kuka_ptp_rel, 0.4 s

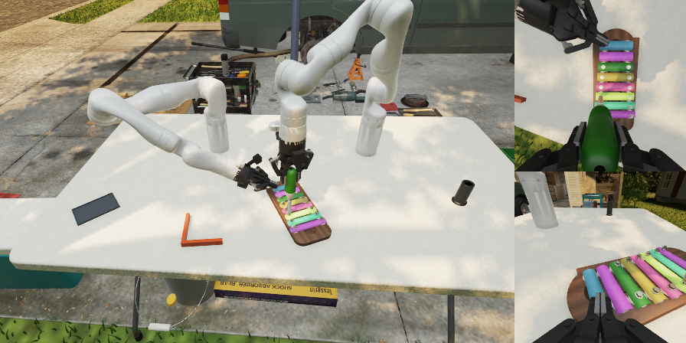R joints -41 81 -52 128 -43 9 153, 352 -73 44, -7 89 -46, 100 8 0, 0. L joints 23 40 -27 73 18 71 -76, 489 -9 197, 0 0 -100, -41 91 0, 36. Camera 1209 -29 790, -78 -9 -62, -9 100 -3

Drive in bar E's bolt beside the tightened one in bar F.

L: PTP_REL {A1 0.03, A2 0.35, A3 0.14, A4 0.15, A5 0.10, A6 -0.49, A7 0.01}
L: GRIP(26.1)
